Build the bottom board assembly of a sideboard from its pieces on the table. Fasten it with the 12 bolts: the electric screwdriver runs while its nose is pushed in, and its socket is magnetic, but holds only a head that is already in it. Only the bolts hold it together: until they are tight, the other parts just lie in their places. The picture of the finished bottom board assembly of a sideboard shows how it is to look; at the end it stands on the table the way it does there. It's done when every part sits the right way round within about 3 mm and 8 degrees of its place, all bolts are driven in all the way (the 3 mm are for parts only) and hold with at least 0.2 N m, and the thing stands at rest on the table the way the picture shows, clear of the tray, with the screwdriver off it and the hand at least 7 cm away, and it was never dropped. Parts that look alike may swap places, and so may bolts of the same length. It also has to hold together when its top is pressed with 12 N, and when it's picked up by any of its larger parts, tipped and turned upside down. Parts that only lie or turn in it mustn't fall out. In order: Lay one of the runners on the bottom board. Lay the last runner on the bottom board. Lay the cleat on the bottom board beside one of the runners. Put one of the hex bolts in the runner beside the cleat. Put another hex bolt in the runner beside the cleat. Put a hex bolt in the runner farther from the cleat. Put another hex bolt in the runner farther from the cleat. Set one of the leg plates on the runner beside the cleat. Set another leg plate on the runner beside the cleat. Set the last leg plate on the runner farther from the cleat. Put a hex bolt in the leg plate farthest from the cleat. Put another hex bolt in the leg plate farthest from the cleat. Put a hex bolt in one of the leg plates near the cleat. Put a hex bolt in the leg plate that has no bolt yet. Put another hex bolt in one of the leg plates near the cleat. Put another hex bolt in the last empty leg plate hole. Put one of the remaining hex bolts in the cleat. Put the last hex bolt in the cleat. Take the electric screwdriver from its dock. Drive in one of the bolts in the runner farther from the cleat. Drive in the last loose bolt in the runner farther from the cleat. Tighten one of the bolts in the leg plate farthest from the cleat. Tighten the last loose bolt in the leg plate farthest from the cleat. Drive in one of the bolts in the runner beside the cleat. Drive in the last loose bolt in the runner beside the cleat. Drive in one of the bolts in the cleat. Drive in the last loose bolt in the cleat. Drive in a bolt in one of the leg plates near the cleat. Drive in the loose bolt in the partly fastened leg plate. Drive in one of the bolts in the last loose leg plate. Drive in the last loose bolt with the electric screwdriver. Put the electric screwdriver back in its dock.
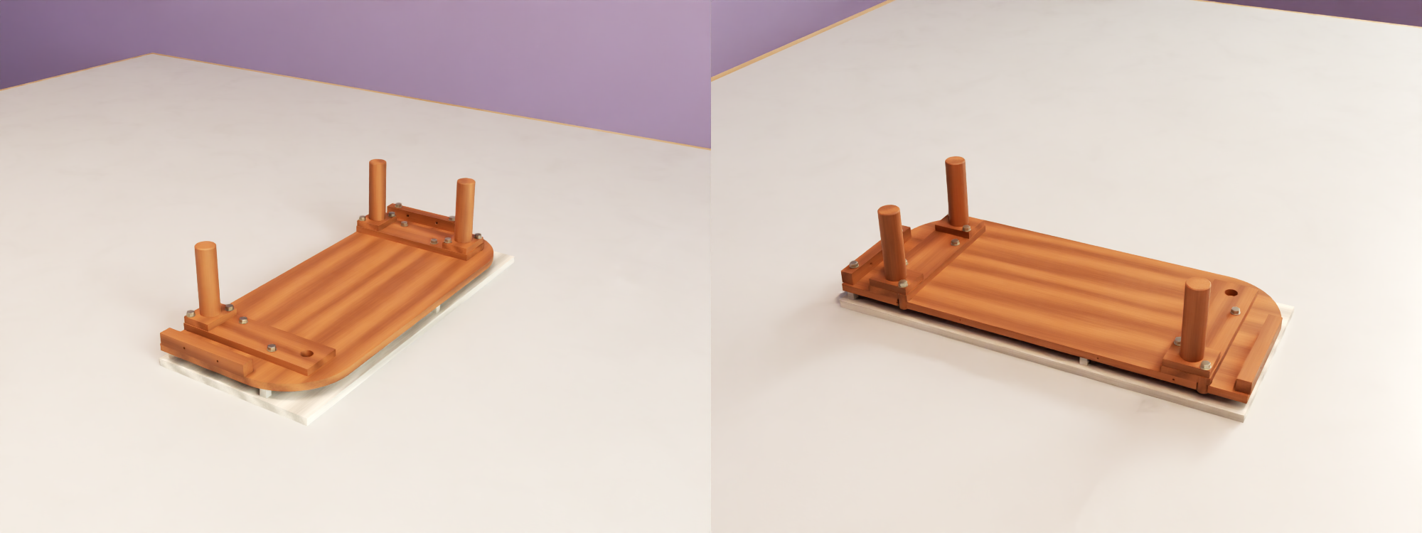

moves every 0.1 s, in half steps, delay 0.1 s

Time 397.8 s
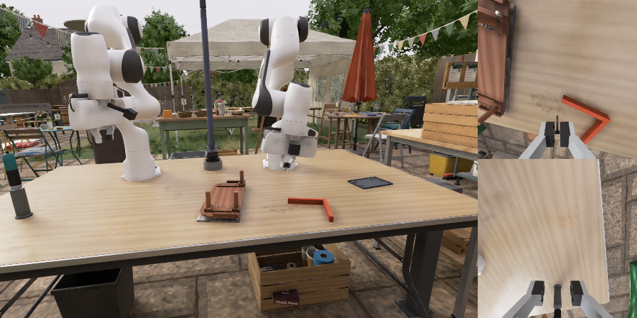C515 R401527434500600500484500401031e376427540 L540561463483598493596518519006e556429547

L399496463468504495500
L400496465468502495500
L401498466469502494500
L403500465470502496500
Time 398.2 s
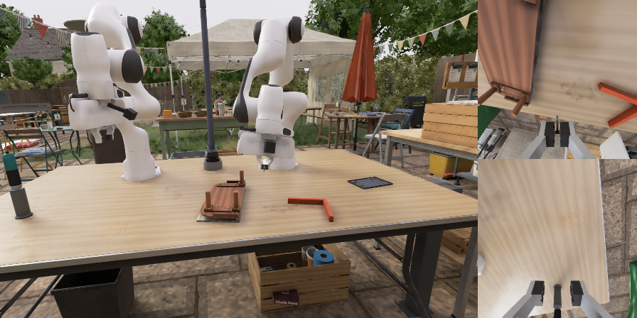C515 R401527434500600500484500401031e376427540 L520560456487595473598517514006e549431542

L406502463470504496500
L409504464470504496500
L408502462469504494500
L407502461471502493500
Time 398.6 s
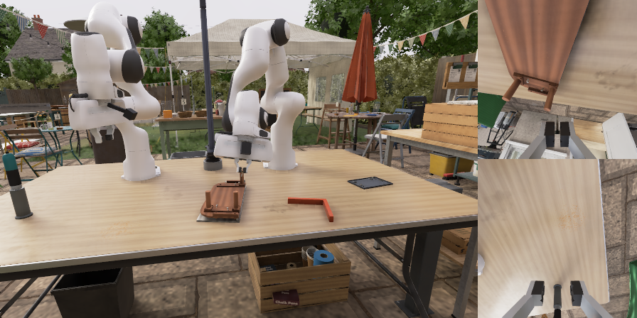C515 R401527434500600500484500401031e376427540 L501560448489588455598517508006e533436538

L408506462475502493500
L418514468482502496500
L433526475487500498500
L453536483
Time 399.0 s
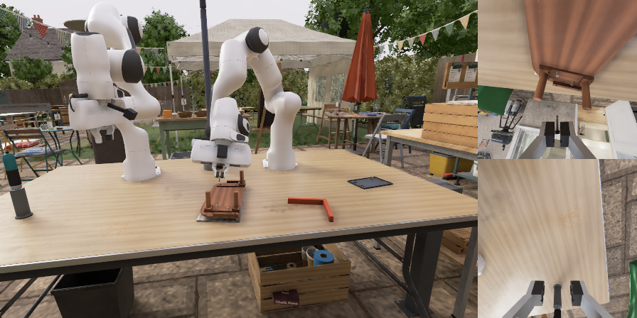C515 R401527434500600500484500401031e376427540 L483562442491582443599515505006e513446541

L472546491
L490546494
L497538499
L499526498
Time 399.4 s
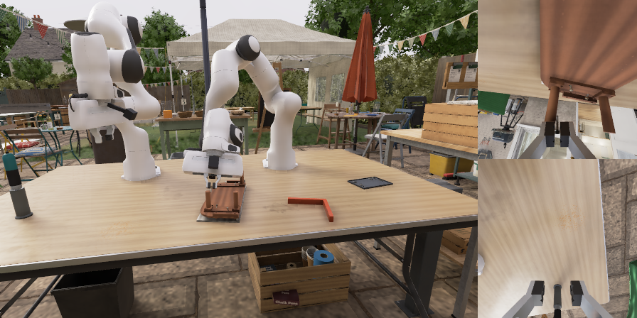C515 R401527434500600500484500401031e376427540 L477571440492580441599514505006e504455539

L499514498
L500506500
hold
hold
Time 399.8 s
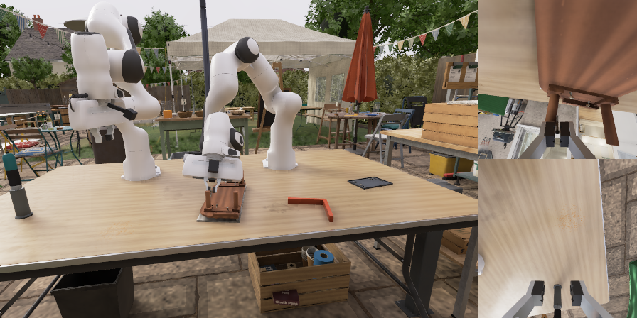C515 R401527434500600500484500401031e376427540 L477573440491580441599514505006e503457537

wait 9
L500502500
L502506499499500498500
L503514501
L503522501
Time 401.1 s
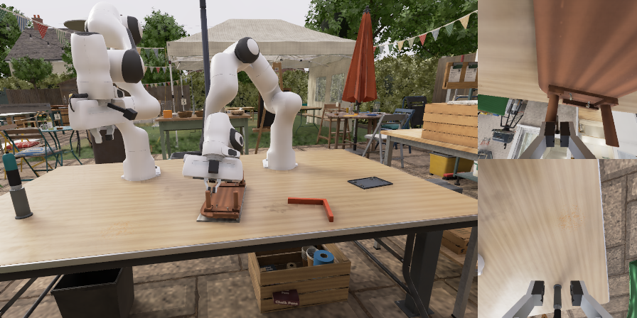C515 R401527434500600500484500401031e376427540 L477574440492580441599514505006e503458537

L503528501501500497500
L502528499
L500522500
L500514500
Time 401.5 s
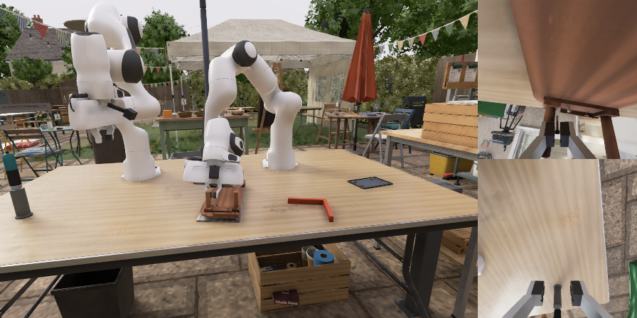C515 R401527434500600500484500401031e376427540 L478579440493581441599512505006e501461535

L498508501
L500506500
L502504499
L502504499
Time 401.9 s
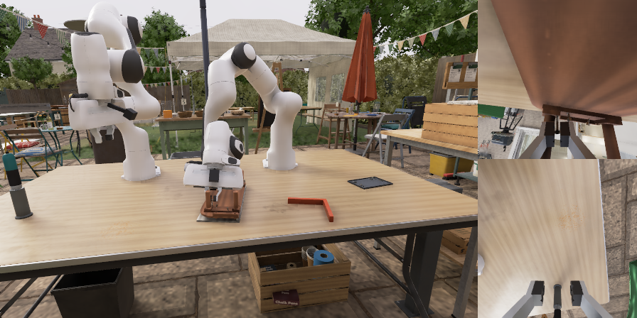C515 R401527434500600500484500401031e376427540 L477581440493581441599512505006e500463534

L500504500
hold
hold
hold
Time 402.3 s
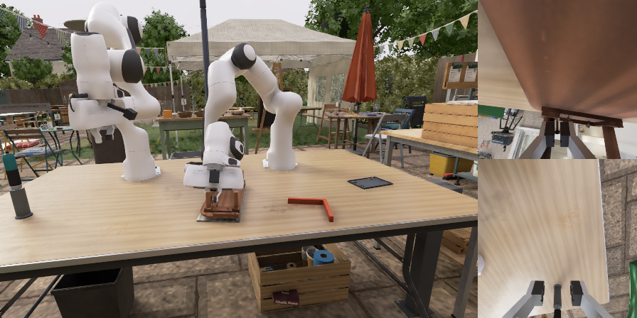C515 R401527434500600500484500401031e376427540 L478582440493581441599512505006e500464534

hold
hold
hold
hold
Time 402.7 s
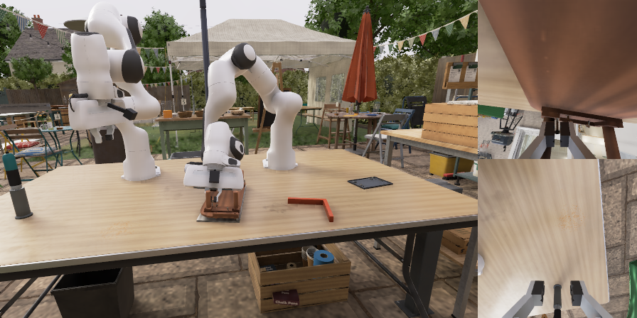C515 R401527434500600500484500401031e376427540 L478582440493581441599512505006e500464534

hold
hold
hold
hold
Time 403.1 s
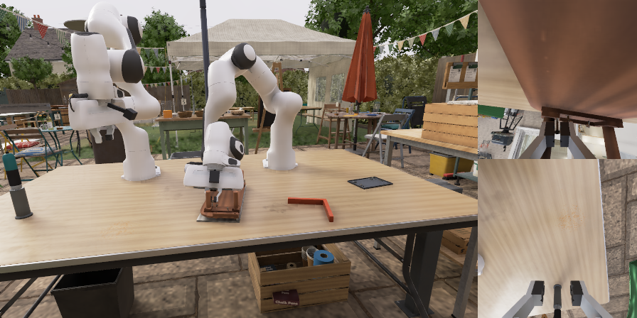C515 R401527434500600500484500401031e376427540 L478582440493581441599512505006e500464534

hold
hold
hold
hold
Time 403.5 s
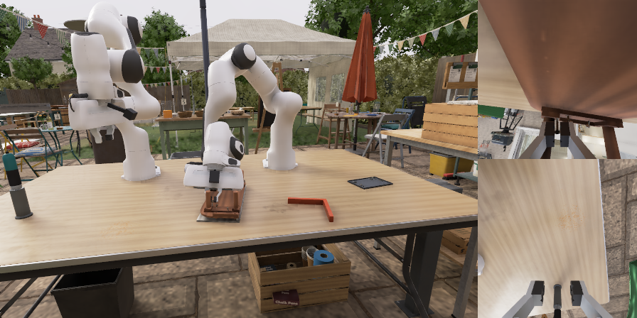C515 R401527434500600500484500401031e376427540 L478582440493581441599512505006e500464534

hold
hold
hold
hold
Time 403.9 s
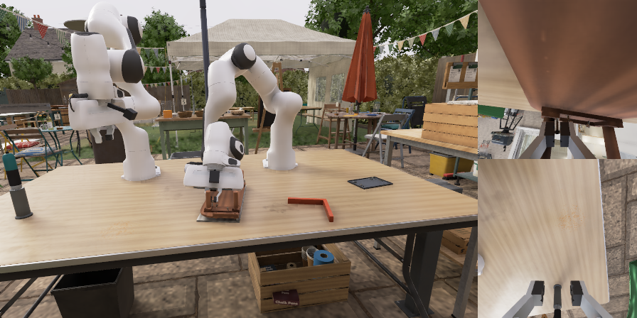C515 R401527434500600500484500401031e376427540 L478582440493581441599512505006e500464534

hold
hold
hold
hold
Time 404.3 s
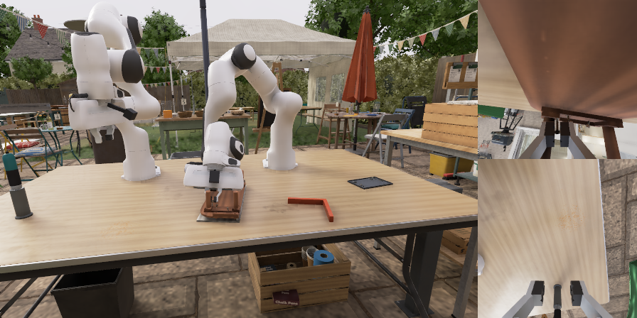C515 R401527434500600500484500401031e376427540 L478582440493581441599512505006e500464534

hold
hold
hold
hold
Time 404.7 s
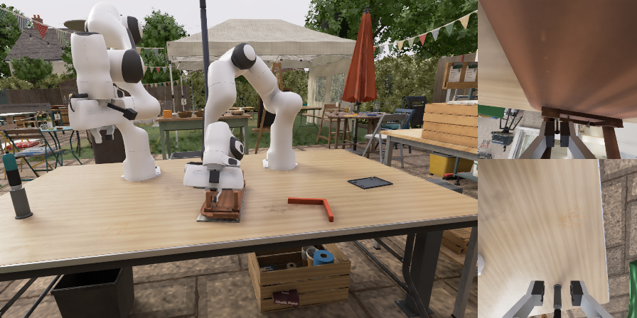C515 R401527434500600500484500401031e376427540 L478582440493581441599512505006e500464534

hold
hold
hold
hold
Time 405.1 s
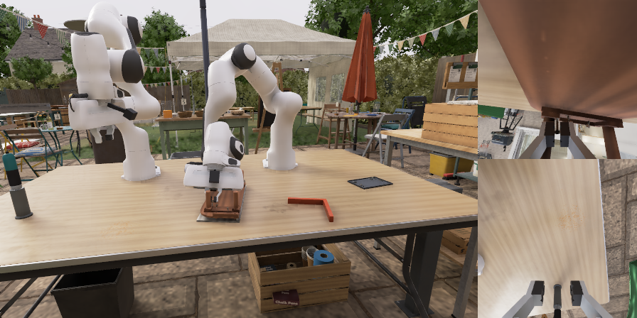C515 R401527434500600500484500401031e376427540 L478582440493581441599512505006e500464534

hold
hold
hold
hold
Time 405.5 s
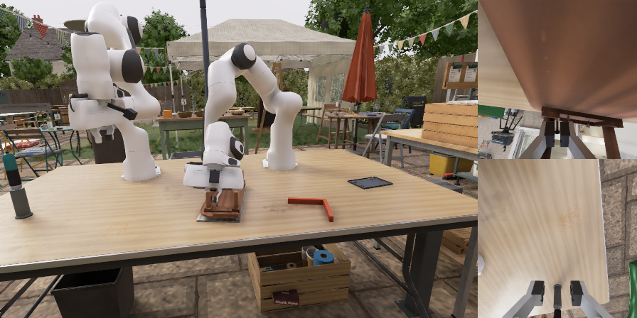C515 R401527434500600500484500401031e376427540 L478582440493581441599512505006e500464534

hold
hold
hold
hold
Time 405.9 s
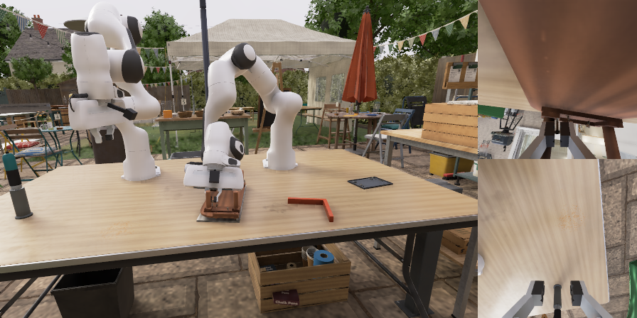C515 R401527434500600500484500401031e376427540 L478582440493581441599512505006e500464534

hold
hold
hold
hold
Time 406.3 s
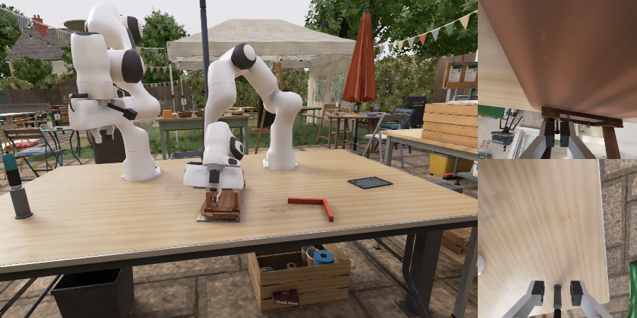C515 R401527434500600500484500401031e376427540 L478582440493581441599512505006e500464534

hold
hold
hold
hold
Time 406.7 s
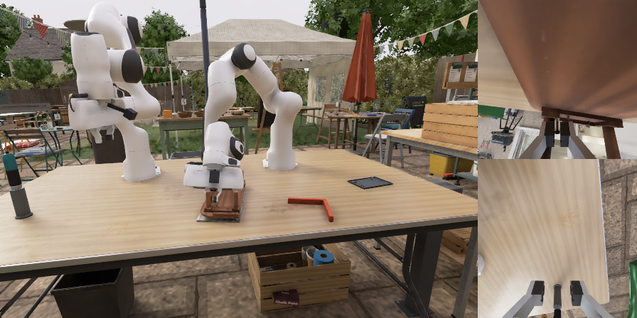C515 R401527434500600500484500401031e376427540 L478582440493581441599512505006e500464534

hold
hold
hold
hold
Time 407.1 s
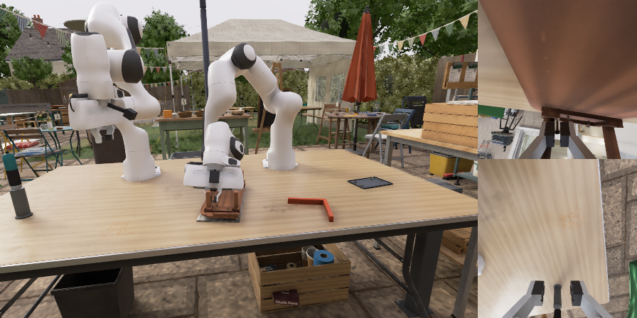C515 R401527434500600500484500401031e376427540 L478582440493581441599512505006e500464534

hold
hold
hold
hold
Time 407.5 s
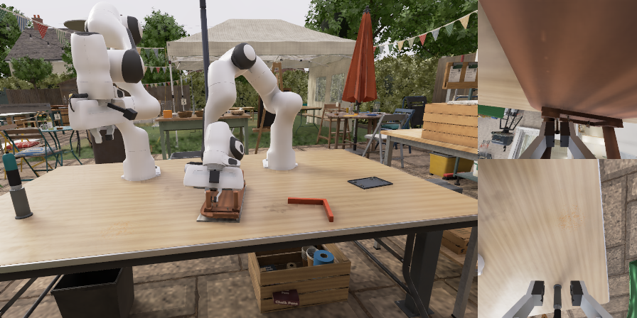C515 R401527434500600500484500401031e376427540 L478582440493581441599512505006e500464534

hold
hold
hold
hold
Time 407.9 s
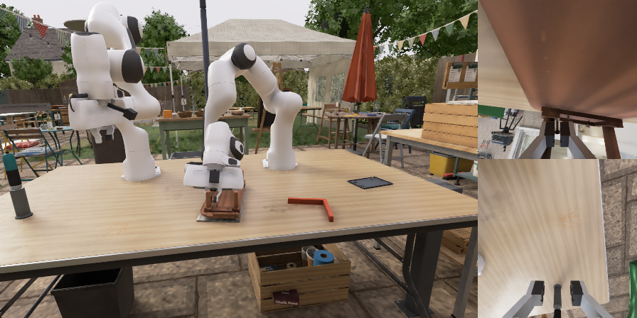C515 R401527434500600500484500401031e376427540 L478582440493581441599512505006e500464534

hold
hold
L500502500
hold
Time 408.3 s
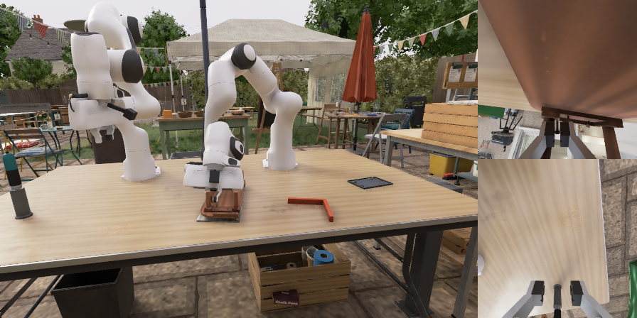C515 R401527434500600500484500401031e376427540 L478582440493581441599512505006e500464534

L500504500
hold
hold
L500500500500500500514
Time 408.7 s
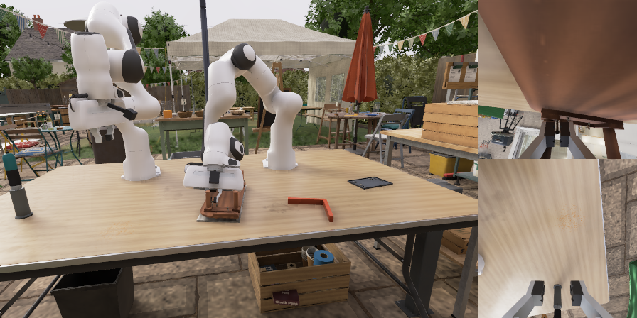C515 R401527434500600500484500401031e376427540 L478582440493581441599512505006e500464534

L500500500500500500505
hold
hold
hold
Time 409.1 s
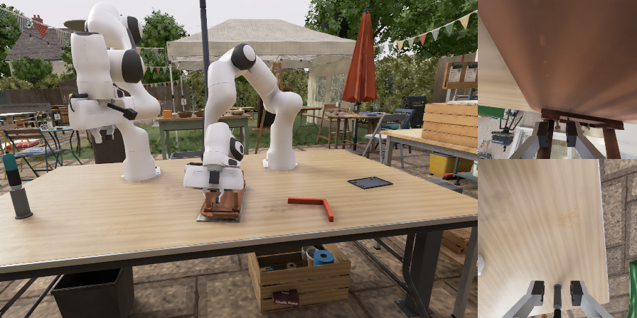C515 R401527434500600500484500401031e376427540 L478582440493581441599512505018e500464534

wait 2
L500498500
L499494503
L499486507
L500478509
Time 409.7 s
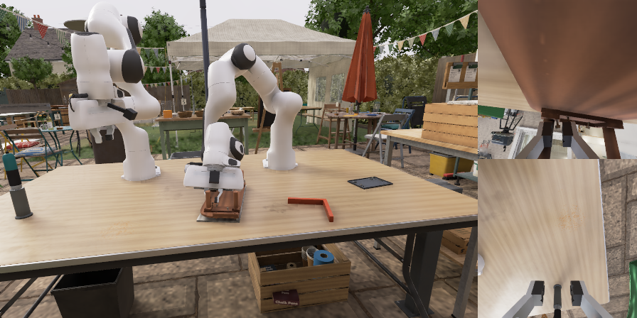C515 R401527434500600500484500401031e376427540 L478582440493581441599512505011e500464534

L502466508
L509456509
L516448512
L536450514503500501500
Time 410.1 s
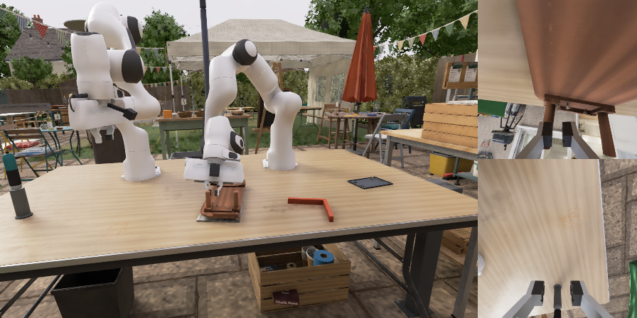C515 R401527434500600500484500401031e376427540 L478575442493580441599513505011e502458538

L554456518505500502500
L575466520510498501500
L585476525516500500500
L596484528522500502500
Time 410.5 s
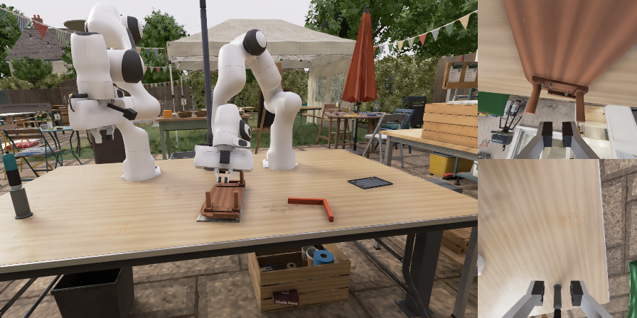C515 R401527434500600500484500401031e376427540 L488566446492582444599513505011e512447540

L599488529526500501500
L599490529529498502500
L601490528531500501500
L603490529531500503500e602468514
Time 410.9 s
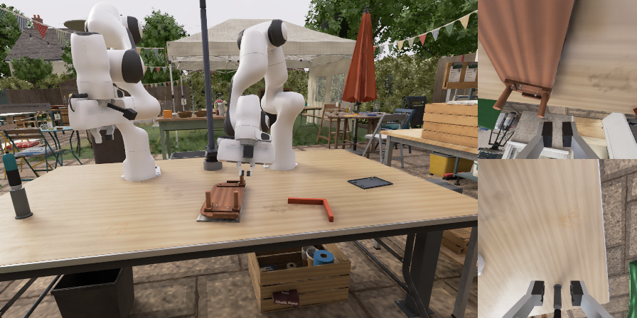C515 R401527434500600500484500401031e376427540 L508564452491590458599513508011e533437538

L602490530530500504500
L598492532530500504500
L603498532531498501500
L603500532531498501500
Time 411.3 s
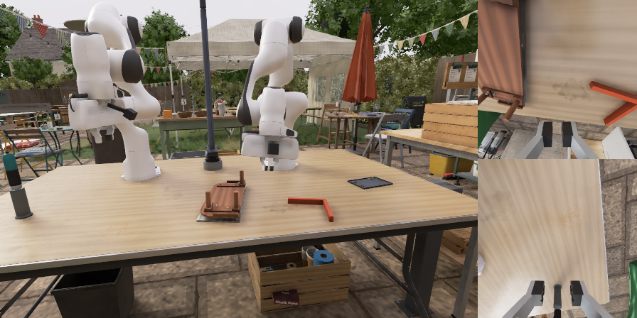C515 R401527434500600500484500401031e376427540 L529562458489597477599513510011e550431542

L603500532531498501500
L603500532531498501500
L603502529531498501500
L605504528531498501500
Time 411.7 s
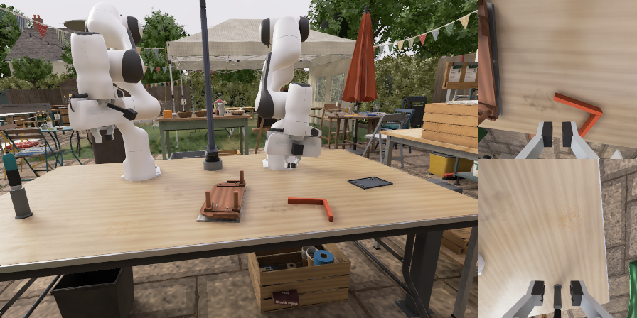C515 R401527434500600500484500401031e376427540 L550562465488599497598512513011e557429547

L604504526531498501500
L603506527531500501500
L599506529531500501500
L599508529531498501500
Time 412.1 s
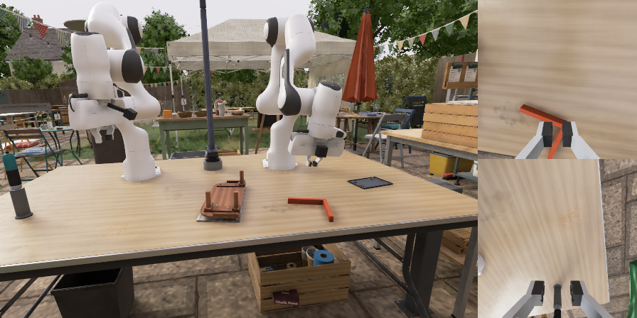C515 R401527434500600500484500401031e376427540 L571563471487598517598510516011e562430544

L601508528530498499500
L603512527530500499500
L603512529530500499500
L603514532531500501500
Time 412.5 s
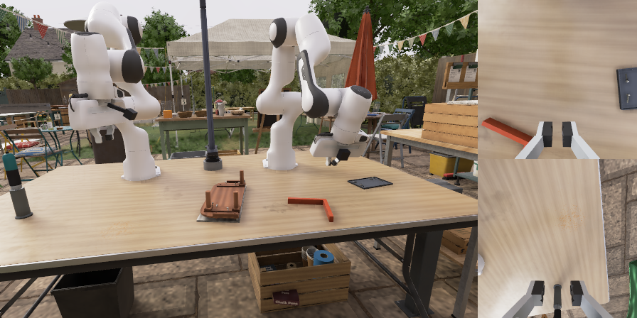C515 R401527434500600500484500401031e376427540 L592564477486592537598508518011e566433537

L601514533530498499500
L601518533530500499500
L603522532530500499500
L603524532530500499500
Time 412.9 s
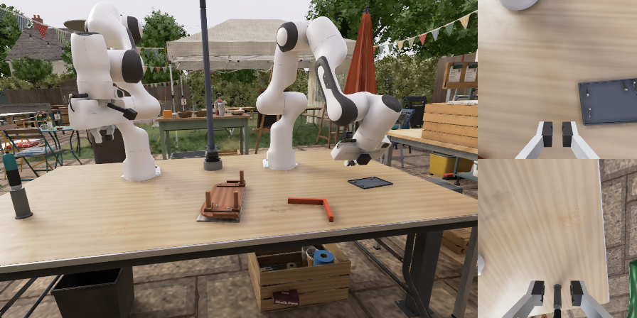C515 R401527434500600500484500401031e376427540 L613567484485582555598505520011e571440525

L600528531528500500500
L594530528525500500500
L588536526521500500500
L575534520513502499500
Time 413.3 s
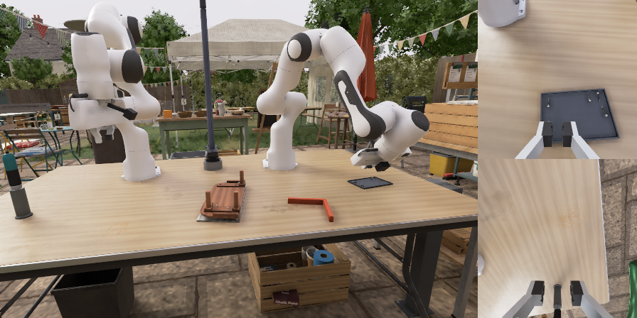C515 R401527434500600500484500401031e376427540 L633573491484570570598502521011e579452513

L560532517508500498500
L542522509503500498500
L524516505
L510508501
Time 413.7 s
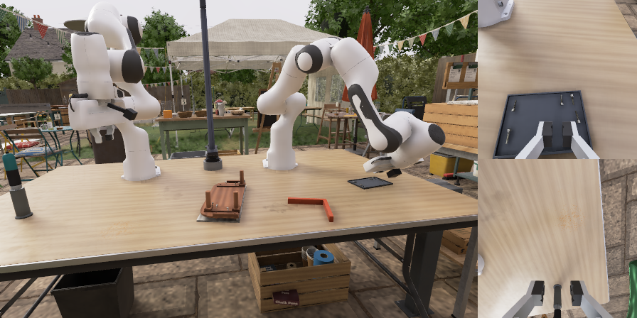C515 R401527434500600500484500401031e376427540 L646579494484564575598500521011e585461507

hold
hold
hold
hold
hold
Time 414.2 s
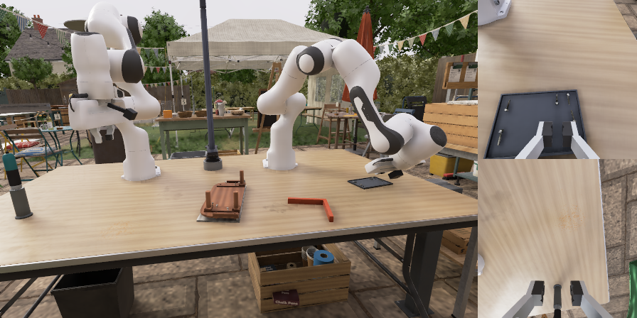C515 R401527434500600500484500401031e376427540 L648580495484565575598500521011e586462506

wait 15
L500504504
L499510510500496500500
L496520521500492500500
L495526528500490500500
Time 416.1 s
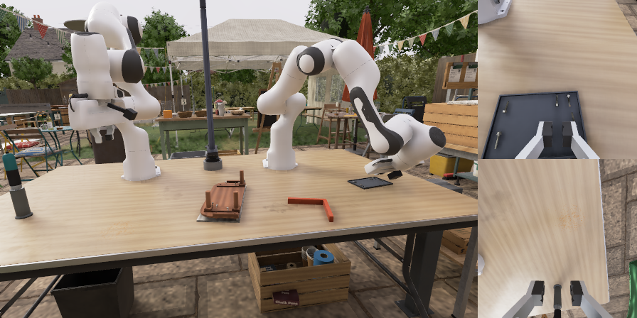C515 R401527434500600500484500401031e376427540 L647581496483565574597500523011e586462506

L494530533501490502500
L494526531501492502500
L495522524
L494514515
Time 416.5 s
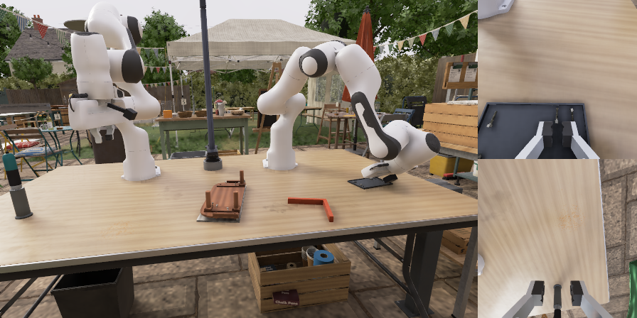C515 R401527434500600500484500401031e376427540 L646587502478564574596500529011e588464506

L494510510
L497504506
L499502503
hold
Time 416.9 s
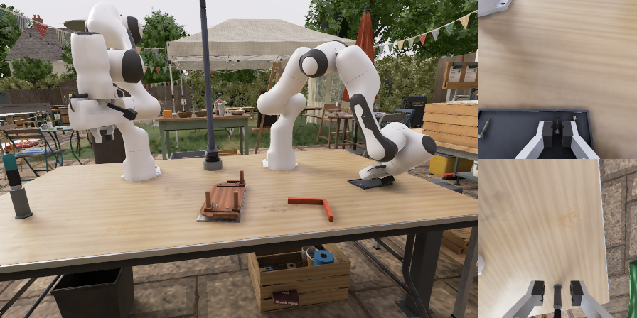C515 R401527434500600500484500401031e376427540 L645589504478564574596500529011e589464506

hold
L498500501500500500489
hold
hold
hold
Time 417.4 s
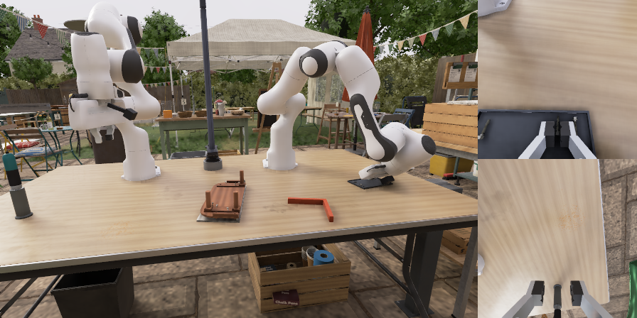C515 R401527434500600500484500401031e376427540 L645589504478564574596500529006e589464506

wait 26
L500496500
L500490500
L499482498
L492472498
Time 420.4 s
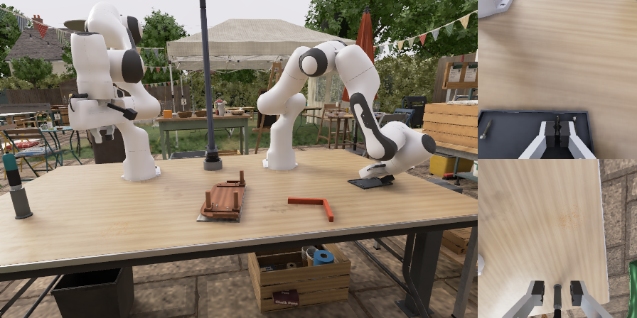C515 R401527434500600500484500401031e376427540 L645587504478564574596500529006e588464506

L483460494498500501500
L469452485495500503500
L450450476491502505500
L430452466485506506500
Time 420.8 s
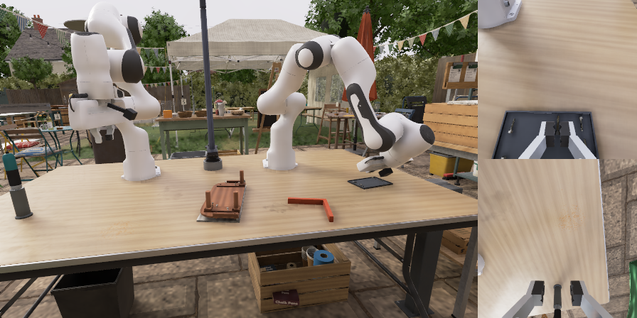C515 R401527434500600500484500401031e376427540 L640579502477566572596502528006e586457510

L420456460476510511500
L416462457469510515500
L413470459466512517500
L409476460465514515500
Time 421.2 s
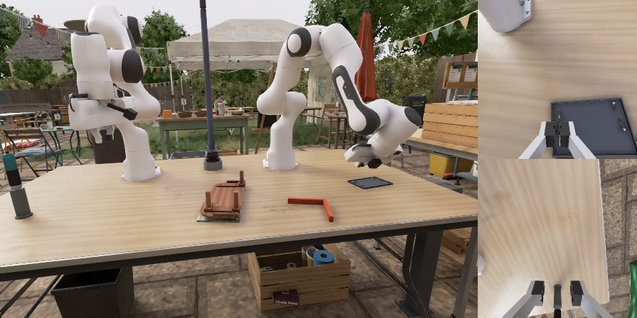C515 R401527434500600500484500401031e376427539 L624571494476576561597514520006e579445520

L407478456462514514500
L406480454462514514500
L406482454462514514500
L407484456461514513500
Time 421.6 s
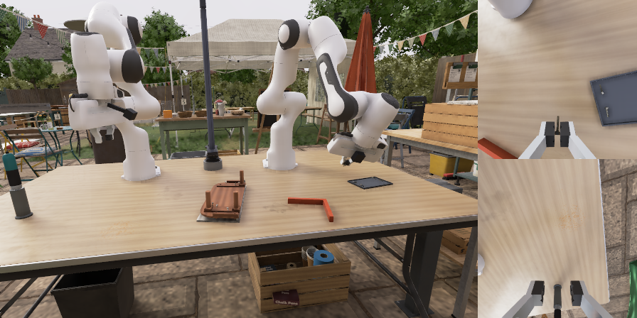C515 R401527434500600500484500401031e376427540 L604566485474587543596527503006e573436532

L407486456461514513500
L405486457462514510500
L403488458462514510500
L403488458461514508500
